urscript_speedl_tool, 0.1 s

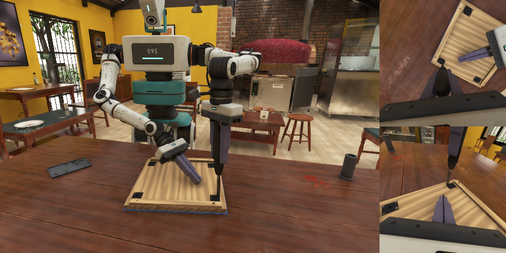R 29 407 639, 64 56 -52, -63 0 -78, 2. L 92 284 574, 2 100 -4, -55 4 84, 30. Base. Camera 440, 0 31 95, 100 -1 0

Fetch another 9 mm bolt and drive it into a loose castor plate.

speedl(in_tool([0.000, 0.000, 0.000, 0.00, 0.00, 0.00]), a=5) # right
rq_move(254) # right
speedl(in_tool([0.000, 0.000, 0.000, 0.00, 0.00, 0.00]), a=5) # left
rq_move(253) # left
set_base([0.000, 0.000, 0.00])
